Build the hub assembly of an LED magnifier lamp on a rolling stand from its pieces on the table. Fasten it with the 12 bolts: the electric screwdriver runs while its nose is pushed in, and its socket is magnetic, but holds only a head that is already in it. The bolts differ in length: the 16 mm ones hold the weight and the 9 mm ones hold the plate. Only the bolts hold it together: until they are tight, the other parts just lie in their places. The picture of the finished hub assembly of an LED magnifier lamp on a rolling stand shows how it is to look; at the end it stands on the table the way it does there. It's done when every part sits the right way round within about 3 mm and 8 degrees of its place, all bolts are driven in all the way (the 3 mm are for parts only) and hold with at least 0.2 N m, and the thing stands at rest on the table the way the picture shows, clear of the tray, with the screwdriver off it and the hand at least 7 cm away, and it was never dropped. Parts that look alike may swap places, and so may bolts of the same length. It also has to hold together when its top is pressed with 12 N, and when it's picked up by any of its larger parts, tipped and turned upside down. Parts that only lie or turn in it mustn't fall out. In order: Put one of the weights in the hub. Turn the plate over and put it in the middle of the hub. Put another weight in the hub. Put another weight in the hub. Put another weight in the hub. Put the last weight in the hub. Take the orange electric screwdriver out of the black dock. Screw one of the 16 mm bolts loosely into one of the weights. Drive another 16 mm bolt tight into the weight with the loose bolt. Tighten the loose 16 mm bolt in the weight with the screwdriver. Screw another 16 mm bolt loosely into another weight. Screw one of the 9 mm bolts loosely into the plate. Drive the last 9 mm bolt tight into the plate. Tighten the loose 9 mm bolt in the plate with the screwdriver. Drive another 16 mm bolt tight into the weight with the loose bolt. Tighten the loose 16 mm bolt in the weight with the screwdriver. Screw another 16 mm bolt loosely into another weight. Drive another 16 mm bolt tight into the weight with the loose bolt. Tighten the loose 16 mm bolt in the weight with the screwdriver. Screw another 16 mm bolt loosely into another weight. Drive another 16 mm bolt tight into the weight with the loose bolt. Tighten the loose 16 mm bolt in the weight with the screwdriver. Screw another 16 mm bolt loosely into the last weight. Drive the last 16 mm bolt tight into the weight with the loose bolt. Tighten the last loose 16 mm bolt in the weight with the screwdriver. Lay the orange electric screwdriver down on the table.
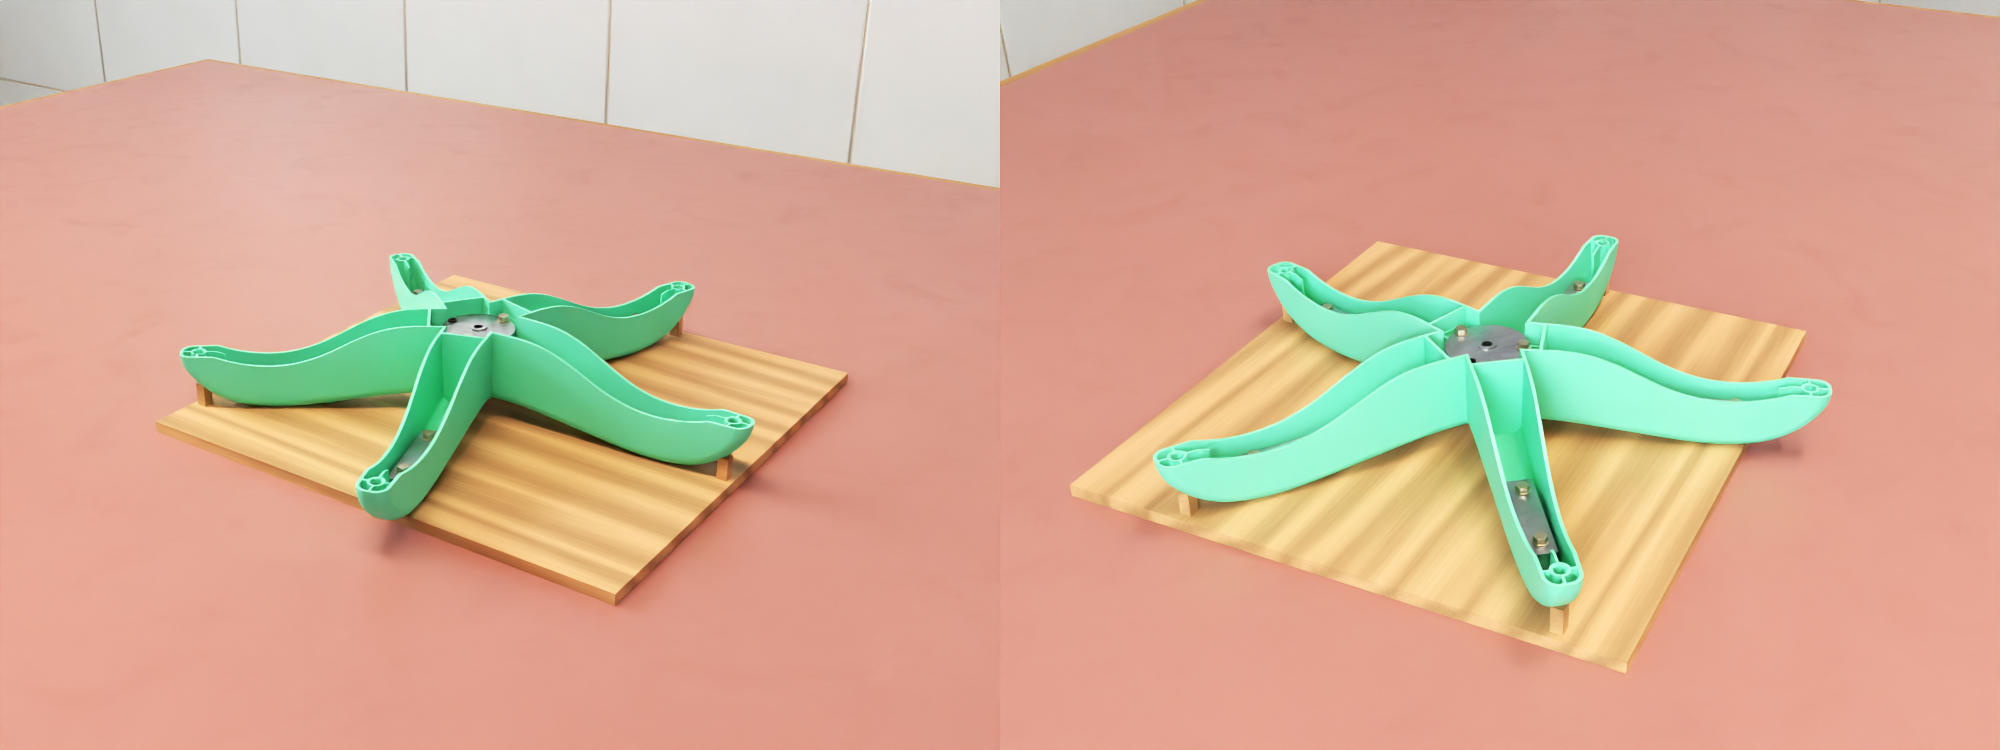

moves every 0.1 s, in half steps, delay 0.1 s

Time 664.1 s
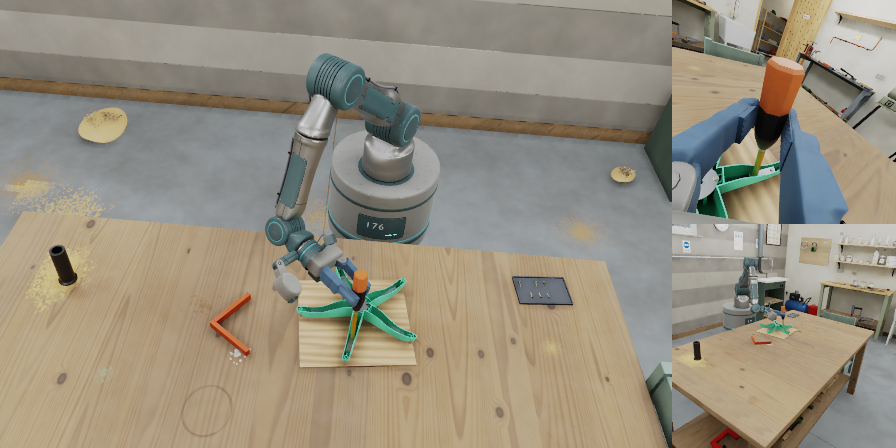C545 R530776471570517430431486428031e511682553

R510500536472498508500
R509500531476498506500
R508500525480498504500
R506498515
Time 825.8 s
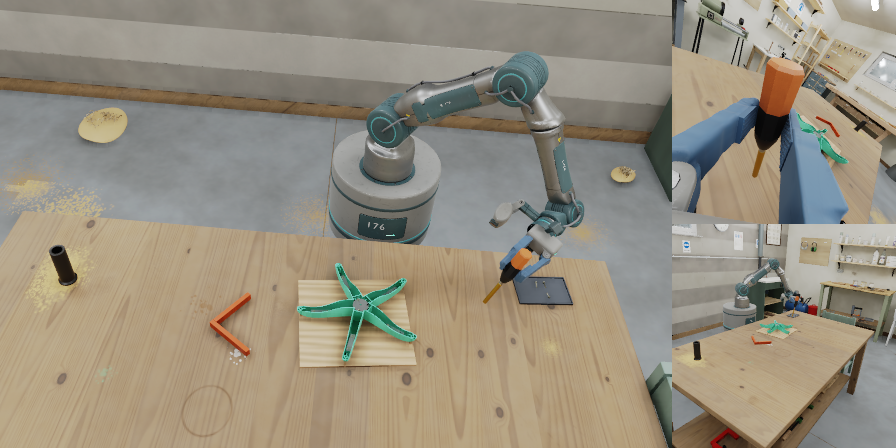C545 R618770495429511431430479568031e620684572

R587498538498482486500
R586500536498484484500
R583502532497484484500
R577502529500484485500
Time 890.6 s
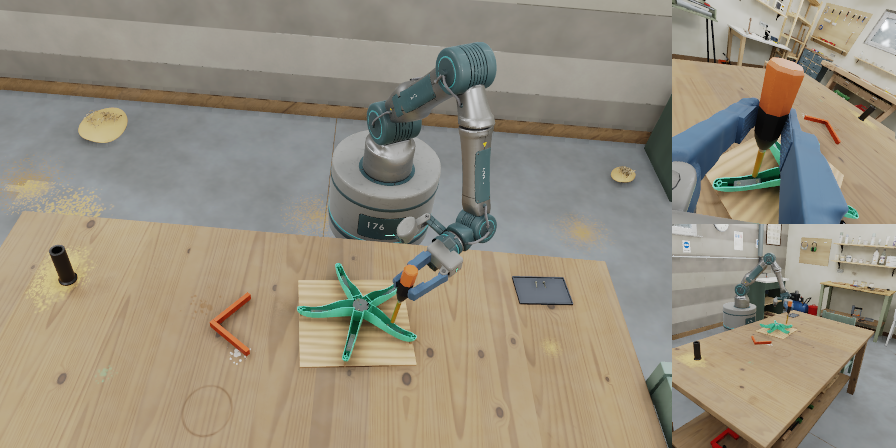C545 R550769478423522440437493577031e582671556

R481502515494506492500
hold
hold
hold
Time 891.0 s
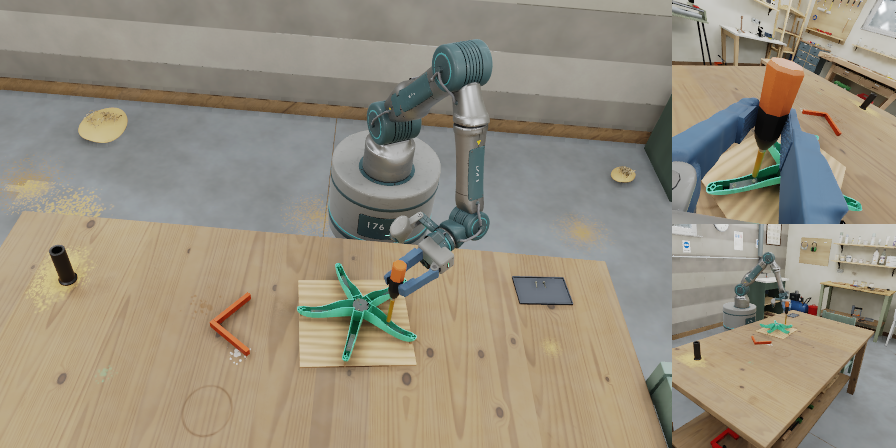C545 R546770480422524442440500580031e580670557

R498496503
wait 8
R499496502498500499500
hold
hold
hold
hold
hold
hold
hold
R499498504
R501502506
R501504506
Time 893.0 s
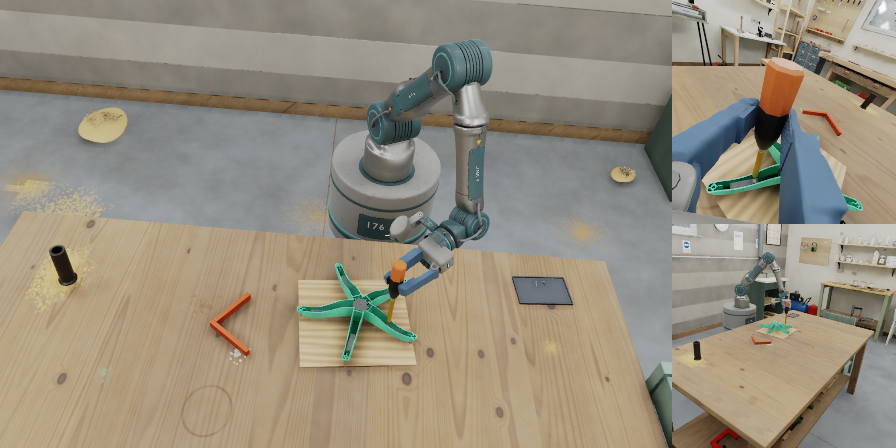C545 R546770480422524442440500580031e580669557

R499506504
R498508503
R499508502
R499508502
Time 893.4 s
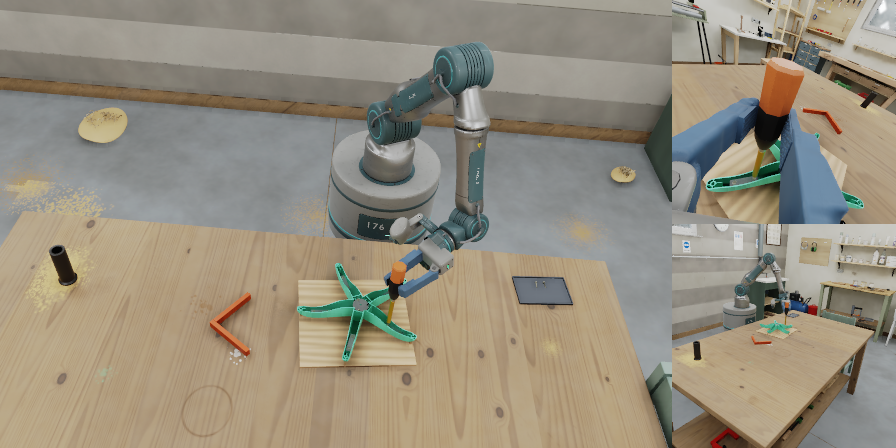C545 R547772481422524442440500580031e581671556

R499506502
R498506503
R498504503
R499504504
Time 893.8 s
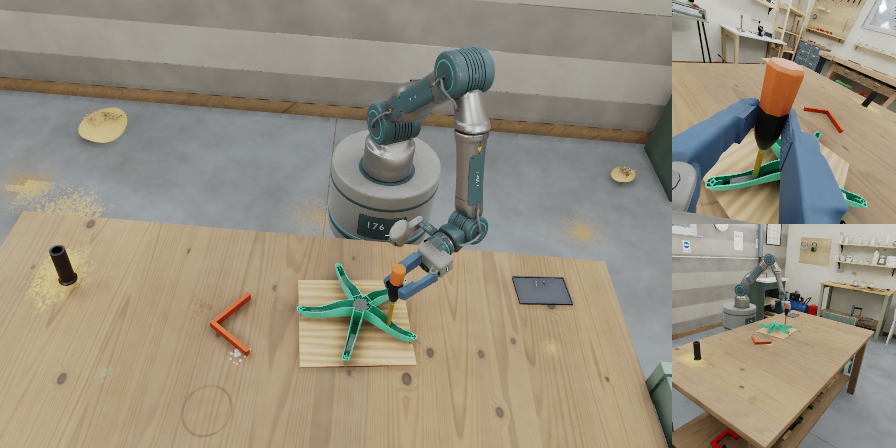C545 R547774481422524442440500580031e581672554

R499502502
R499502502
hold
R498500503
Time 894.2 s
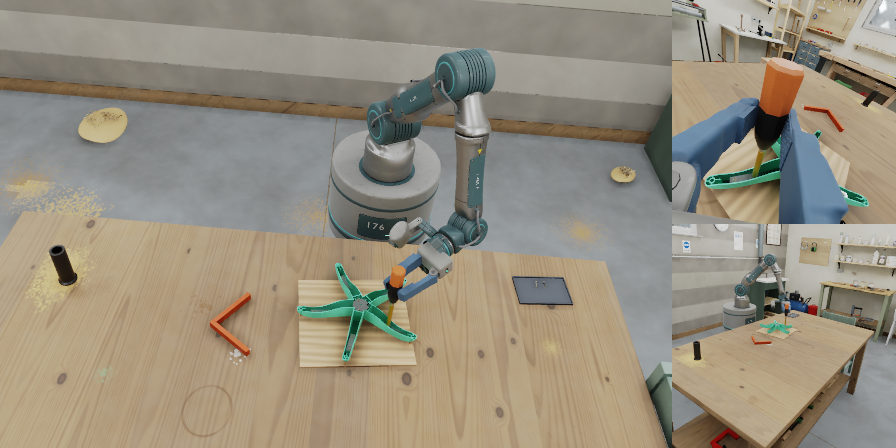C545 R547775481422524442440500580031e582673554

R499502502
R499504502
hold
R499500502
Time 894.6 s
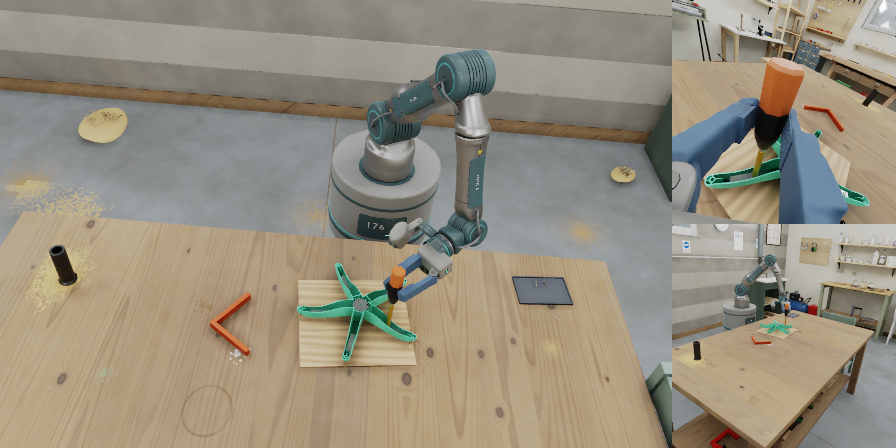C545 R547776481422524442440500580031e582673553

R499502502
hold
R499502502
hold
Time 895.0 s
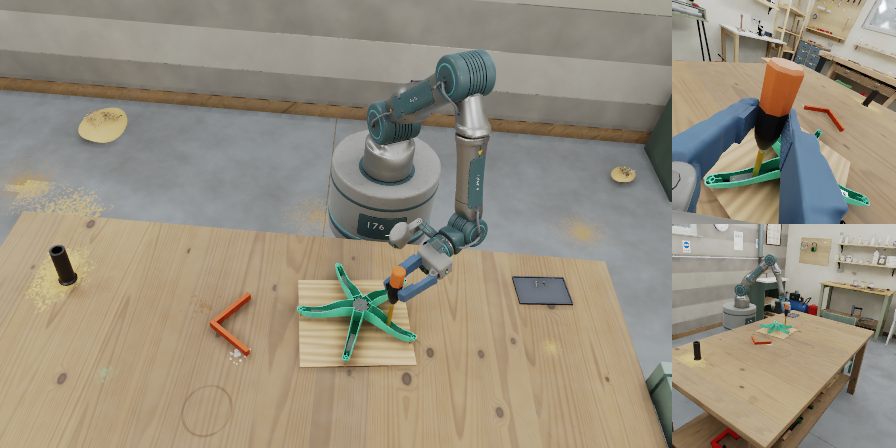C545 R547776481422524442440500580031e582673553

R499502502
hold
R499502502
hold
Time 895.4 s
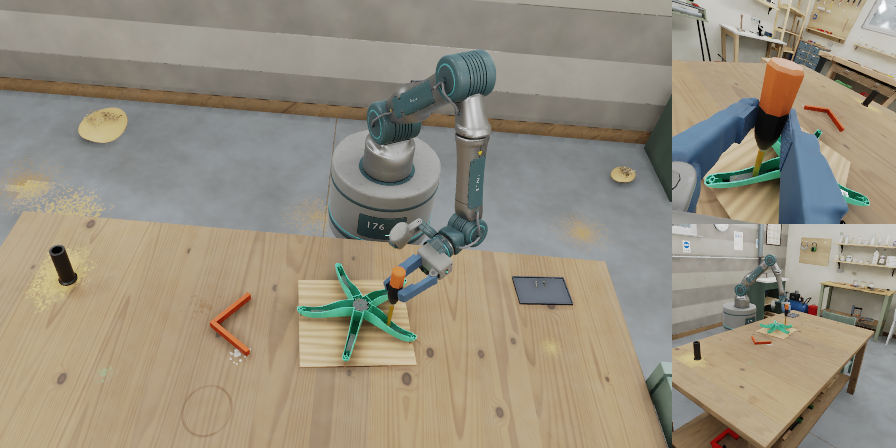C545 R547776481422524442440500580031e582674553

hold
R499502502
hold
hold
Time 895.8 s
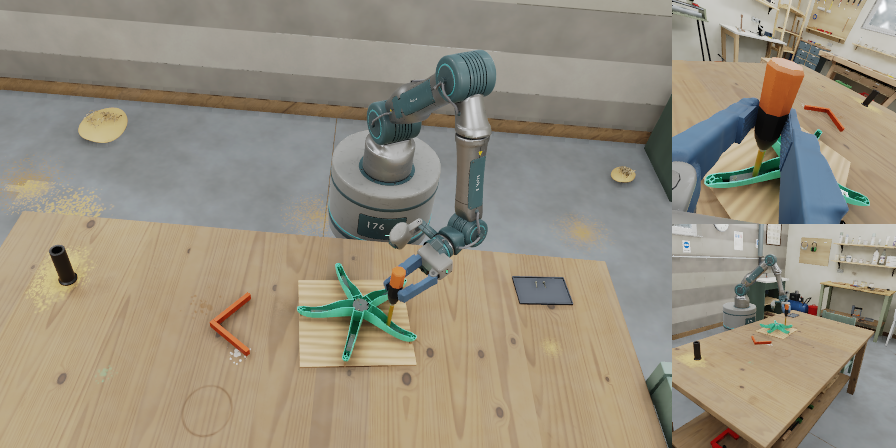C545 R547776481422524442440500580031e582674553

R499504502
hold
hold
hold
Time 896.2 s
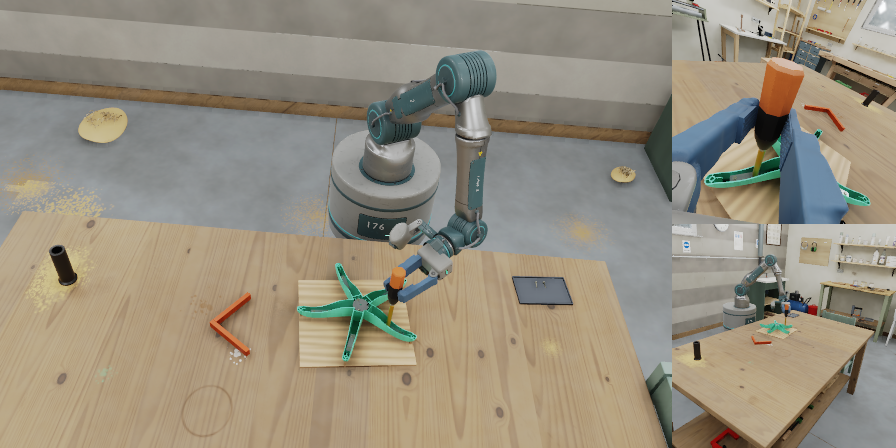C545 R547777481422523442440500580031e582674552

hold
hold
hold
hold
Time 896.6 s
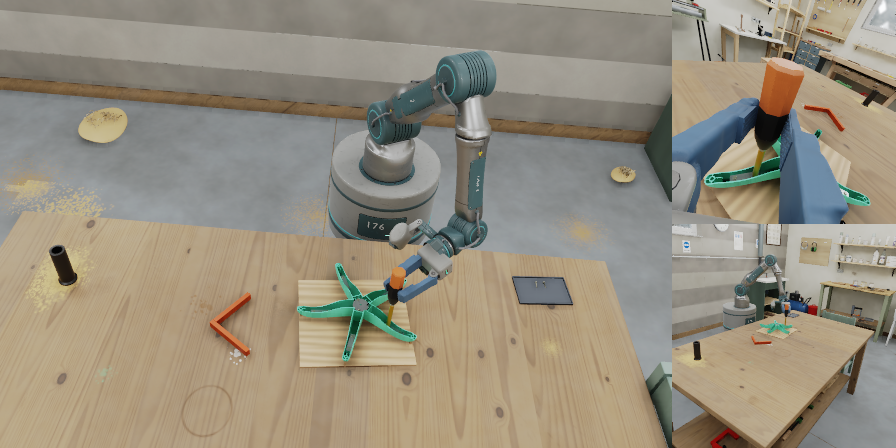C545 R547777481422524442440500580031e582674552

R499502502
hold
hold
hold
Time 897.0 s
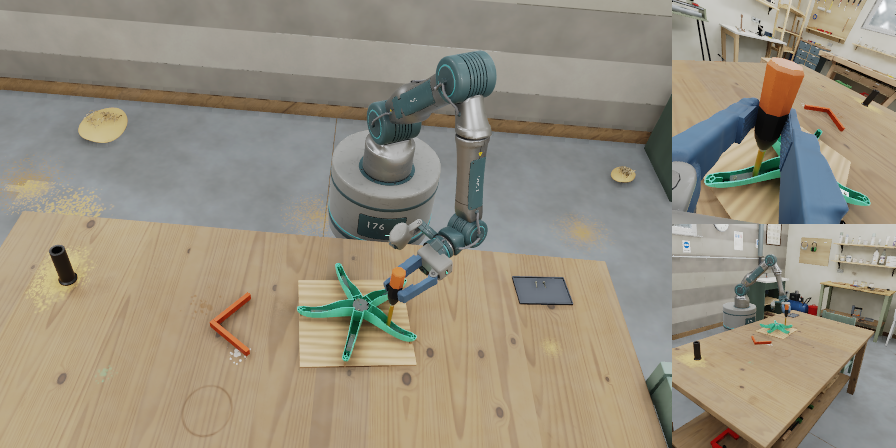C545 R547777481422524442440500580031e582674552

R497504500
hold
hold
R499502502
